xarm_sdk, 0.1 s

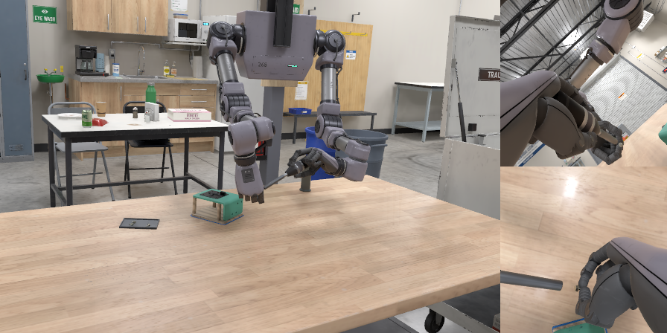R 544 -187 113, -70 22 -68, 71 10 -69, 0, tips 15 40 108, 21 52 109, 5 44 67, -12 41 60, -27 39 54. L 509 -51 188, 24 -87 -42, 6 45 -89, 25, tips 15 -28 124, 22 -68 125, 5 -68 125, -12 -43 56, -28 -40 51. Base. Camera 1993 -580 560, -94 24 -23, 23 97 6
right.set_servo_cartesian([543.5, -187.3, 112.8, -134.6, -13.1, 85.0])
right.set_gripper_position(0)
right.move_thumb(15.1, 40.5, 107.9)
right.move_index(21.3, 51.7, 109.5)
right.move_middle(5.0, 43.5, 67.3)
right.move_ring(-11.5, 41.0, 59.9)
right.move_little(-27.4, 38.9, 54.2)
left.set_servo_cartesian([509.4, -50.9, 188.0, -115.5, 9.3, -168.9])
left.set_gripper_position(224)
left.move_thumb(15.1, -27.6, 123.8)
left.move_index(22.4, -68.1, 125.0)
left.move_middle(5.0, -67.6, 125.2)
left.move_ring(-11.8, -42.8, 55.6)
left.move_little(-27.7, -39.8, 50.9)
base.move(0.0, 0.0, 0.0)

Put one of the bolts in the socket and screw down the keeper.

right.set_servo_cartesian([544.1, -185.2, 116.8, -134.6, -13.1, 85.0])
right.move_thumb(16.0, 43.3, 106.1)
right.move_index(21.3, 47.8, 106.7)
right.move_middle(5.0, 43.5, 67.7)
right.move_ring(-11.4, 40.9, 60.2)
right.move_little(-27.1, 38.8, 54.3)
left.set_servo_cartesian([509.7, -50.8, 188.6, -115.5, 9.3, -168.9])
left.set_gripper_position(95)
left.move_thumb(18.8, -58.6, 110.9)
left.move_index(21.4, -52.3, 120.1)
left.move_middle(5.0, -54.9, 120.2)
left.move_ring(-11.6, -42.2, 56.1)
left.move_little(-27.3, -39.1, 51.4)
base.move(-0.1, -0.1, 0.0)
